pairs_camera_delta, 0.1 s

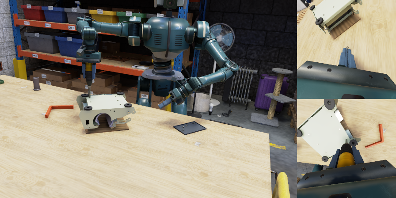R -299 -116 1239, -7 93 35, -100 -7 -2, 35. L 67 37 1289, -83 54 15, 30 20 93, 2. Base. Camera 579, 6 -94 -35

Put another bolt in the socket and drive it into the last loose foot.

R: position x=+0 y=+6 z=+2 rotation rx=-0.3 ry=+0.1 rz=-0.5 grip=-35 | L: position x=-18 y=-14 z=+4 rotation rx=+12.3 ry=-10.4 rz=+7.0 grip=-1 | base forward=+0 left=+0 turn_left=+0.0
